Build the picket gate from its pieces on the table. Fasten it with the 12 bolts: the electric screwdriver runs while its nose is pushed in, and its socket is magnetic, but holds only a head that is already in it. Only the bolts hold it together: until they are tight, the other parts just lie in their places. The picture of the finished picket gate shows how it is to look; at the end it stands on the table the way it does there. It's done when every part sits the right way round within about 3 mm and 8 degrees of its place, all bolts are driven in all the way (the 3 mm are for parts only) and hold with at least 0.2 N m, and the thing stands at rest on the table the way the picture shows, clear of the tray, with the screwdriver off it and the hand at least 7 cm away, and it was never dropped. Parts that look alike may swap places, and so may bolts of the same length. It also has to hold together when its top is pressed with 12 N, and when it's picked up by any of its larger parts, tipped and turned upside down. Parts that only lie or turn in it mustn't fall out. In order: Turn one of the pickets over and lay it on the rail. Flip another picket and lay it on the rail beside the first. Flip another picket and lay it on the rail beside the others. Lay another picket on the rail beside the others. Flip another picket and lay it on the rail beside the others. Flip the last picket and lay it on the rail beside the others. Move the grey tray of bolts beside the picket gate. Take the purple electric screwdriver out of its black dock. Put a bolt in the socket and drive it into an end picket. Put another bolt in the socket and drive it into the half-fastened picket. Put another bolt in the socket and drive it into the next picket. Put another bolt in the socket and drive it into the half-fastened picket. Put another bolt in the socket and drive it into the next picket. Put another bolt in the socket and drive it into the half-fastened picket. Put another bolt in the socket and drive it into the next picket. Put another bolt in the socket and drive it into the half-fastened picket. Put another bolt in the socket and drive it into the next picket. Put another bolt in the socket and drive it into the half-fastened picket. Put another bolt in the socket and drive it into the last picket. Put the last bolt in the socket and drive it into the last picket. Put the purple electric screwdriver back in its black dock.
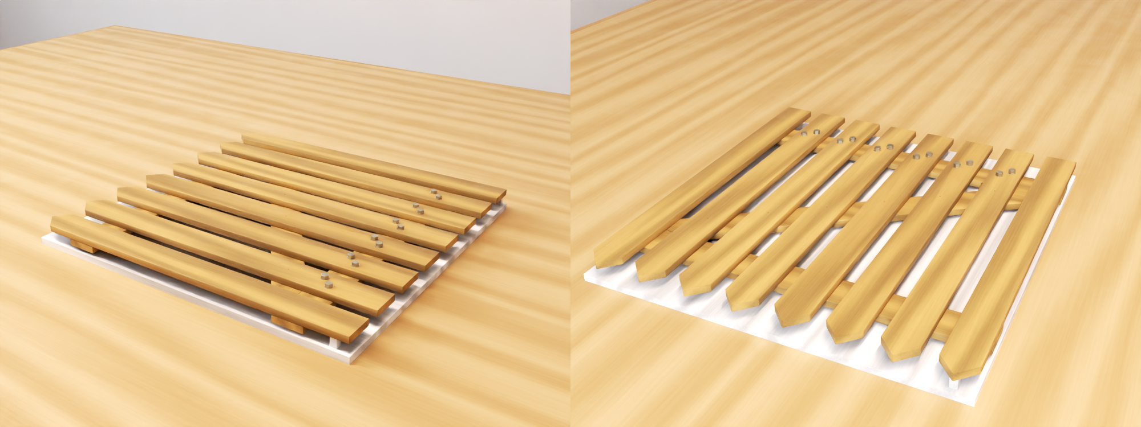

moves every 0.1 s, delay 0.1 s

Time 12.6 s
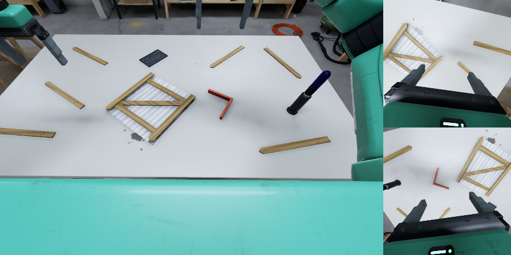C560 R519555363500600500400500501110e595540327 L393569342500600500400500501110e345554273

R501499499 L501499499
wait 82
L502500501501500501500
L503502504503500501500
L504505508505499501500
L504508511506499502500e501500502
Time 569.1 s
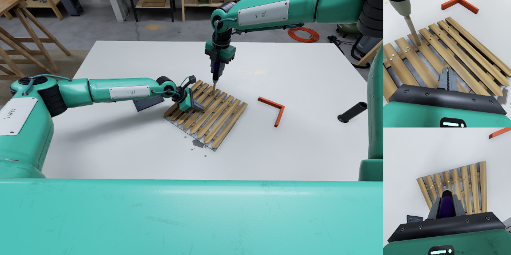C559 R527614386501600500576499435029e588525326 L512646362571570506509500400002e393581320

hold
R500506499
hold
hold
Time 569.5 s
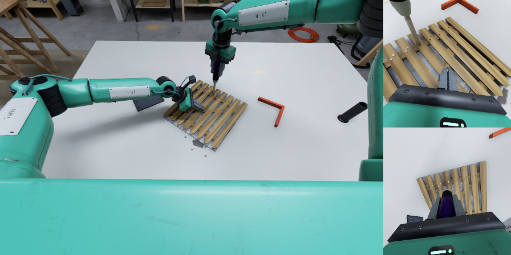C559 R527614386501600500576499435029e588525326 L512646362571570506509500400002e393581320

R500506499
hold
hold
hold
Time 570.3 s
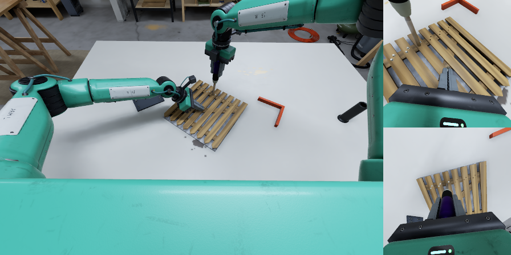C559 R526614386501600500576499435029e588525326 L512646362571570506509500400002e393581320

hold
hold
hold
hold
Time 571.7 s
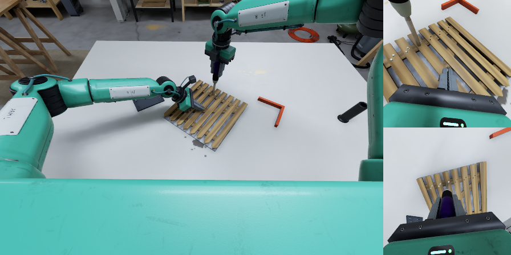C560 R527614386501600500577499436029e588525326 L512646362571570506509500400002e393581320

R500498499500496501500
R500496499500497501500
R500494499500498501500
R500491499
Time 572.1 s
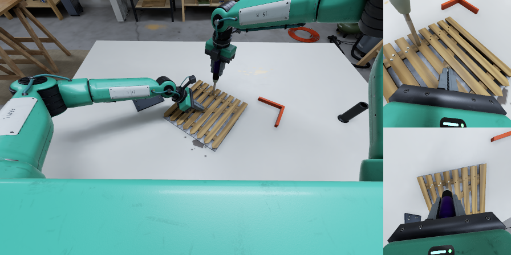C560 R527613386501600500580499440029e589525325 L512646362571570506509500400002e393581320

R500486499 L500503499
R500485498
R500489499
hold
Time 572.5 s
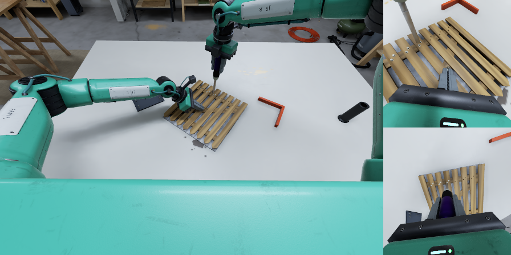C560 R526609385500600500580500440029e590523324 L512646362571570506509500400002e393581320

R500497500
R500498499
hold
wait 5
R500497498500498500500 L500501499
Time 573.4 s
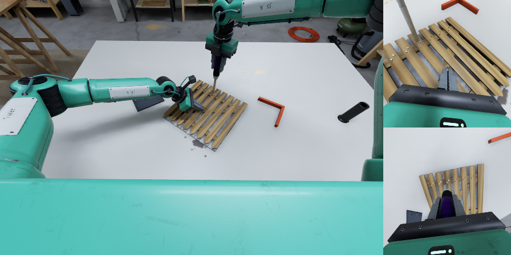C560 R526608386500600500580500440029e590522324 L512646362571570506509500400002e393581320

R498495495500494500500 L500499499
R496490491500488500500 L500493498501501497500
R493484485500480500500 L501484498501501490500
R490479481500473500500 L501476498502500482500
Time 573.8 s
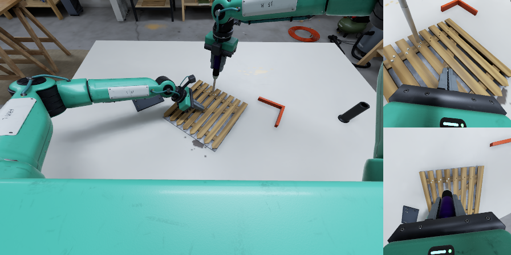C560 R525605383500600500587500451029e590521323 L512644361573568506508500400002e392581319

R487475478500468500500e501489496 L502471497502500475500
R486474477500466500500 L502470498502500471500
R486473476500465500500 L502472498502499471500
R487474476500465500500 L501477499502499475500
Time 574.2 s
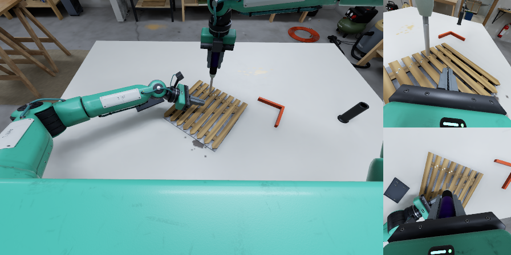C560 R520596374500600501600500496029e592517321 L513633361592539507508500400002e385596309

R487474476500465500500 L500483499502499482500
R488477477500466500500 L500490499501500489500
R489481479500469500500 L500495499501500495500
R491488483499475500500
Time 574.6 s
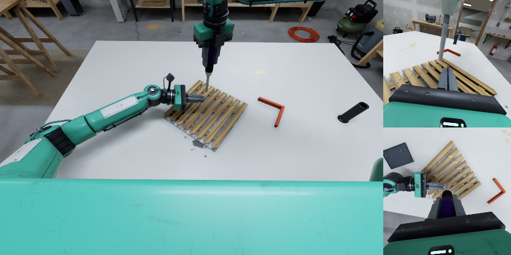C560 R515586365500600501590499544029e594514319 L513627361598517508508500400002e386612298

R494496487499482500500
R497503492500490500500e498502501
R499506496
R500504498
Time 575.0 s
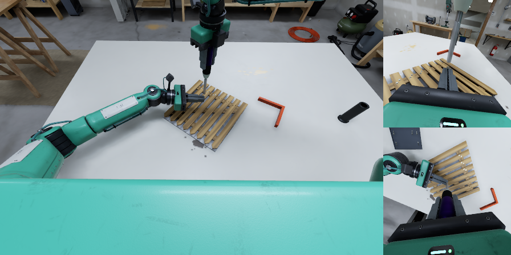C560 R512585361500600501577499564029e594514319 L513627361598517508508500400002e386613298

hold
R500499499
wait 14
R500500498
R500502498
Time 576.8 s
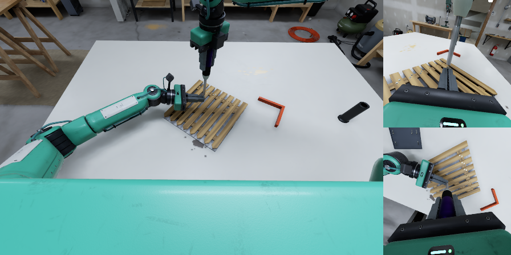C560 R512586361500600501577500563029e594514319 L513627361598517508508500400002e386613298

R500504498
R501505498
R501503498
R501501499
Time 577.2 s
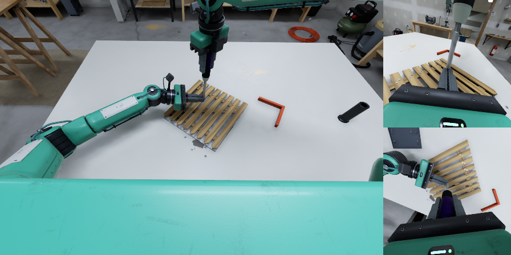C560 R512589360500600501577500563029e594515319 L513627361598517508508500400002e386613298

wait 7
L500498499500500499500
R501500499500503500500
R501500499500508500500
R501499499500518500500 L501497499
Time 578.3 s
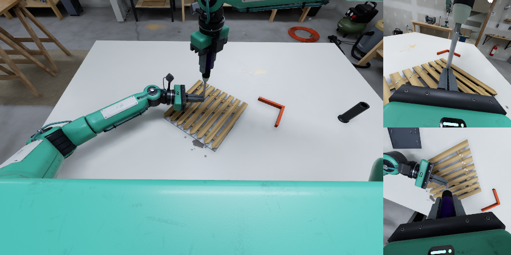C560 R512589360500600500578500562029e594515319 L513627361598516508508500400002e387613298

R500499499500529500500
R500499499500536500500e493491498
R500499499500539500500 L500498499
R500499499500540500500
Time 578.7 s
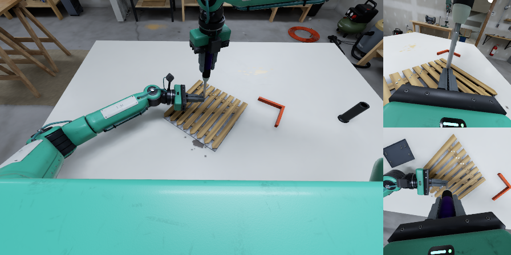C560 R512589361500600500596500529029e593512318 L513627361598516508508500400002e386613298

R500500499500539500500
R500500499500539500500
R500499499500539500500e491489498
R500499499501535500500
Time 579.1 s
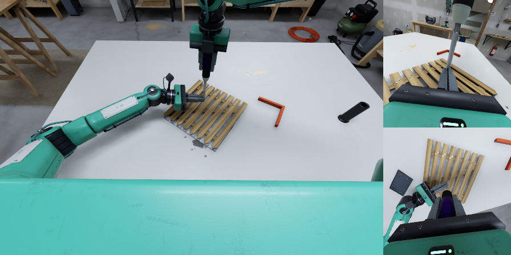C560 R512589361500600500596500472029e590508317 L513627361598516508508500400002e387613298

R500500499500528500500
R500501499500517500500
R500501499500507500500
hold
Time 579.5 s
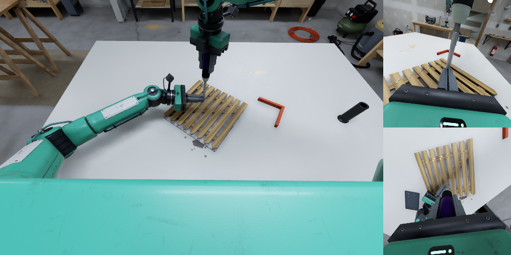C560 R512589361501600500577499436029e588504316 L513627361598516508508500400002e387613298

hold
hold
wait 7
R501499498500495500500
R501499498500483500500
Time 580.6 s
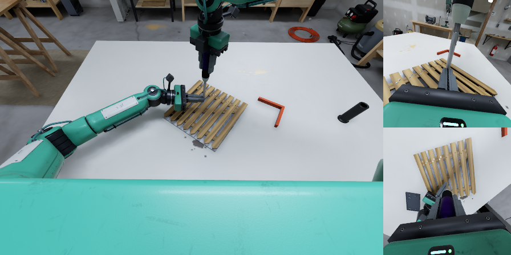C560 R512589361501600500576499435029e588504316 L513628361598517508508500400002e387613298

R501499498500472500500
R501500498500464500500
R501499498500458500500
R501500498500457501500e506513505
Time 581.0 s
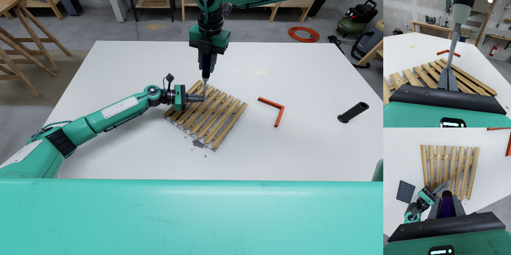C560 R512589361501600500594499466029e590507317 L513627361598516508508500400002e387613298

R501499499500457501500
R500499498500457500500
R500500498500459500500
R500500499500464500500
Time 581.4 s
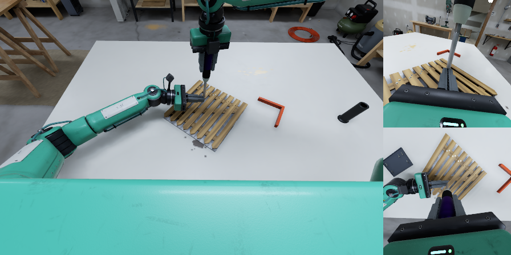C560 R512589360500600500596500528029e593512318 L513627361598517508508500400002e387613298

R501500499500472500500
R501501499500485501500
R501501499500495501500
hold
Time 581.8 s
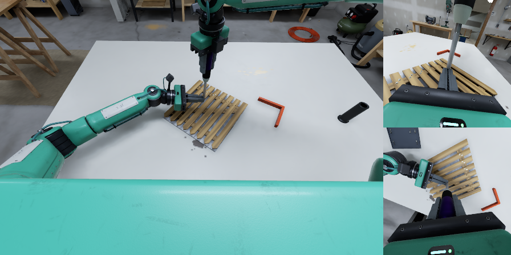C560 R512589360500600500577500563029e595516319 L513628361598517508508500400002e387613297

hold
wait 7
R499500498
R499499498
R500498498
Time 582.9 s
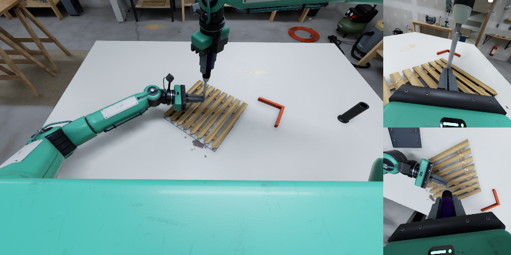C560 R512589360500600500577500564029e595516320 L513627361598517508508500400002e387613298

hold
R500498498
hold
hold
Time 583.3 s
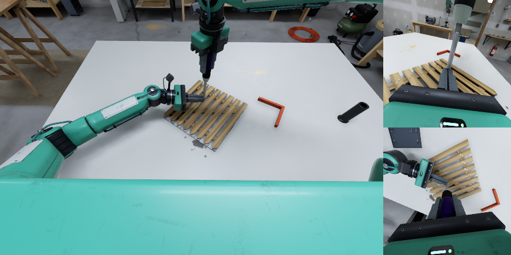C560 R512589360500600500577500564029e595516319 L513627361598516508508500400002e387613297

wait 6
R500499499
R500500499
hold
R501500499
R501500499
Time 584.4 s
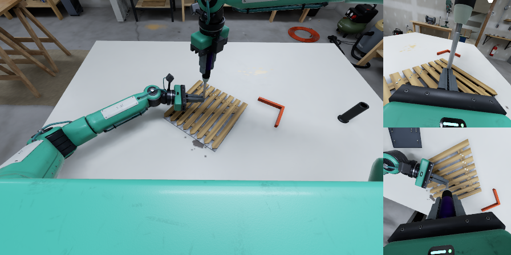C560 R512589360500600500577500564029e594516320 L513627361598516508508500400002e387613297

hold
R500500499
hold
hold
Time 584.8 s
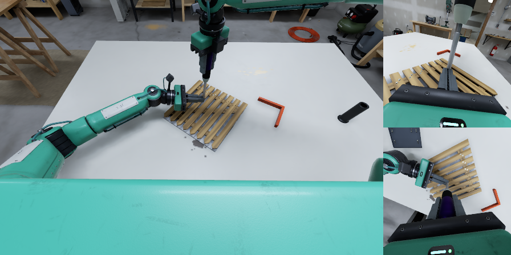C560 R512589360500600500577500564029e595516320 L513628361598517508508500400002e387613298

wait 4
R501500500
R501500500501507500500
R501500500501519500500e495494499
R501499500500530500500
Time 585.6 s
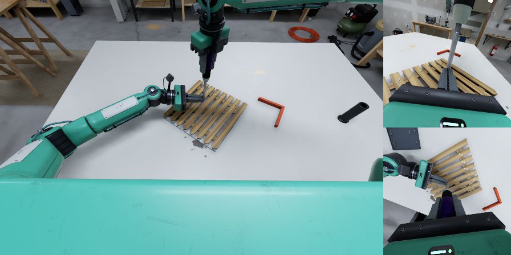C560 R512589360500600500581500558029e594516319 L513628361598517508508500400002e387613297

R500499499500538500500
R500499499500542500500
R499500499500543500500
R499499499500543500500e490488497
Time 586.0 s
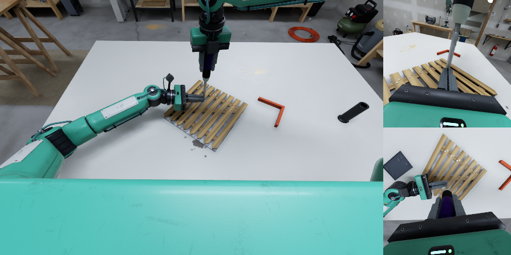C560 R512589361500600500600500506029e593512318 L513627361598516508508500400002e387613298

R499499499500543500500
R499499499500540500500
R500500499500534500500
R501500499500525500500
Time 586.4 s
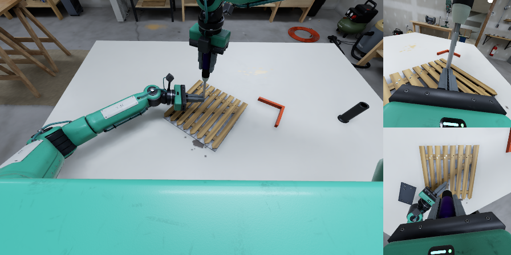C560 R512589361500600500586500449029e589506316 L513627361598516508508500400002e387613298

R501500498500513500500
R500501498
hold
R500500499500500500500
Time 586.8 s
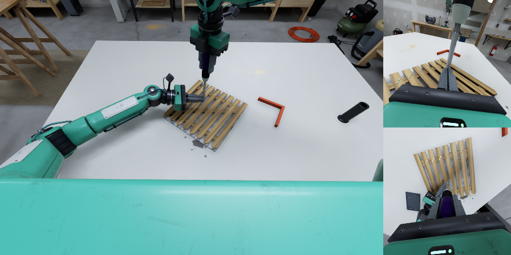C560 R512589361501600500576499435029e588504316 L513627361598517508508500400002e387613298

hold
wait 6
R500500498500498500500
R500500498500490500500
R501499498500478500500
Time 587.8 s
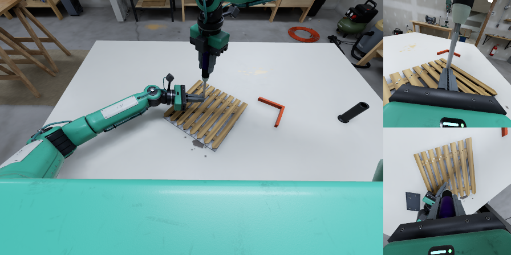C560 R512589361501600500576499436029e588504316 L513627361598517508508500400002e387613298

R501499498500467501500
R502500499500460501500
R501500499500457500500e505513505
R501500499500456500500
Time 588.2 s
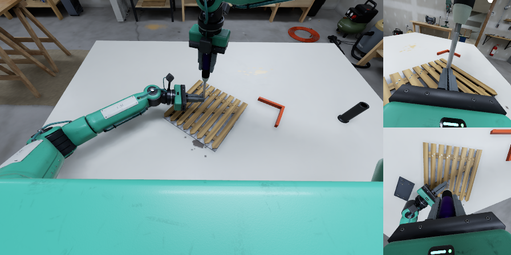C560 R512589360500600500596500473029e591508317 L513627361598516508508500400002e387613298

R501499498500456500500
R501500498500457500500
R501500498500461500500
R500500498500467501500e502509504
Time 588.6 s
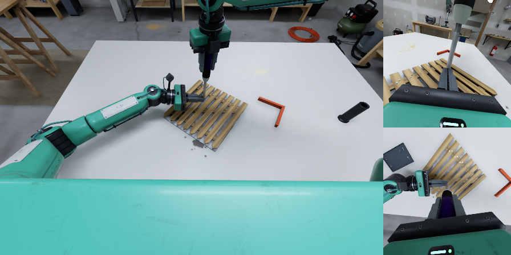C560 R512589360500600500593499536029e593513319 L513627361598516508508500400002e387613298

R500500499500480501500
R500501499500492500500
R500501499500498500500
hold
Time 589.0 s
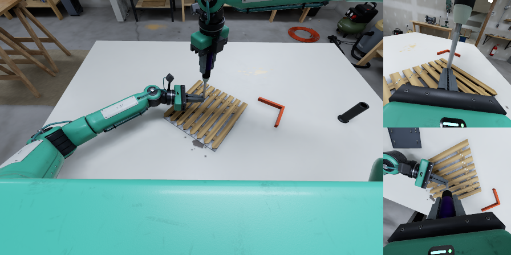C560 R512589360500600500577500563029e594515319 L513627361598517508508500400002e387613298

hold
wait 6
R501500499
R500499500500506500500
R500499500500517500500
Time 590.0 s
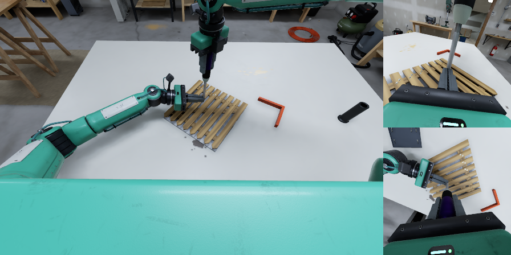C560 R512589360500600500577500564029e594515319 L513627361598517508508500400002e387613298

R500499499501528500500
R500499499501537500500
R500499499500542500500
R499500499500543500500e491489498
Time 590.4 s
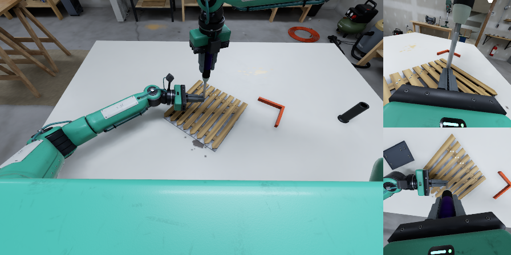C560 R512589361500600500597500525029e593513319 L513627361598516508508500400002e387613298

R500500499500543500500
R500499499501544500500
R500499499500542500500
R500500499500536500500
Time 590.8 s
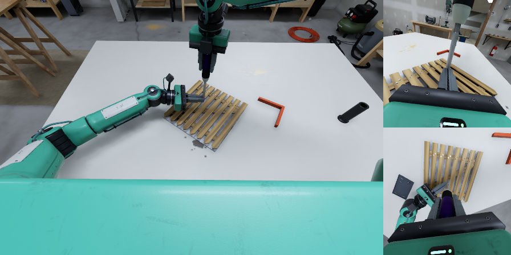C560 R512589361501600500593499463029e590508317 L513627361598516508508500400002e387613297

R499500499500527500500
R500501499500514500500
R500501499500505500500
hold
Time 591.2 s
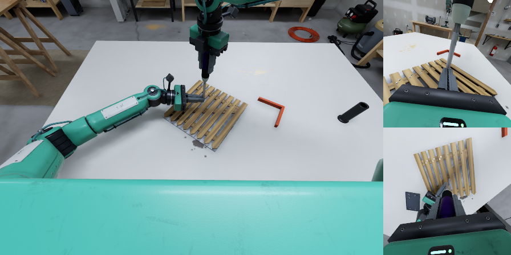C560 R512589361501600500576499435029e588505316 L513628361598517508508500400002e387613298

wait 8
R500499499
hold
R501498498
R501498498
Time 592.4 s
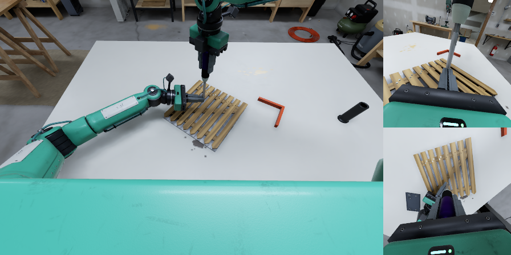C560 R512589361501600500576499435029e588505316 L513627361598516508508500400002e387613298

hold
R500498499
hold
hold
hold
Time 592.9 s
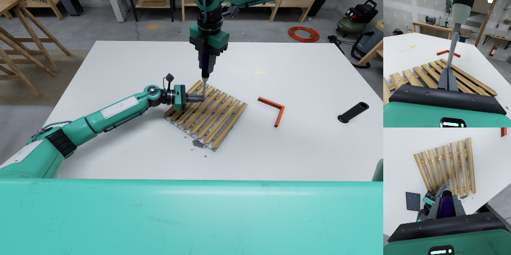C560 R512589361501600500576499435029e588505316 L513627361598516508508500400002e387613297

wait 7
R501498498
hold
hold
R500498499
hold
hold
hold
hold
hold
hold
R500499499
R500500499
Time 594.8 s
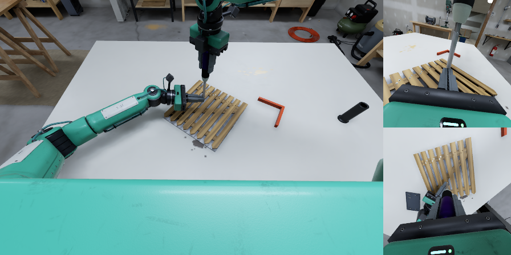C560 R512589361501600500576499435029e588505316 L513627361598516508508500400002e387613297

Re498500500
R501500499
hold
hold
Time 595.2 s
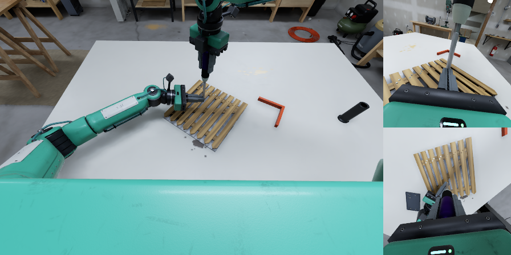C560 R512589361501600500576499435029e588504316 L513627361598516508508500400002e387613297

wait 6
R501499499501499500500
R502499498501495500500
R502499498500483500500
R502500498500472500500
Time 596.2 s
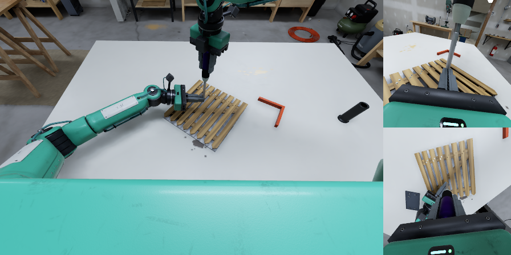C560 R512589361501600501580500439029e588504316 L513627361598516508508500400002e387613298

R501500499500464500500
R501499498500459500500
R500499498500457500500e505513505
R500499498500457500500
